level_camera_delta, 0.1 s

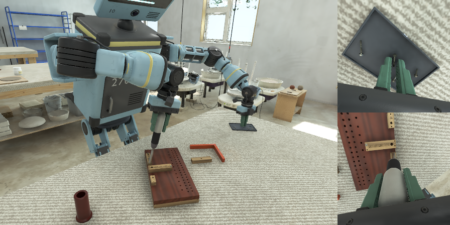R -28 345 706, -20 98 -7, -91 -21 -35, 35. L 481 521 1159, 0 100 -1, 90 0 43, 10. Base. Camera 1303, 1 37 93, 100 -4 0

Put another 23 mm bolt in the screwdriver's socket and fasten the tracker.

R517506507493500513466 L500508500500500500500 B500500500
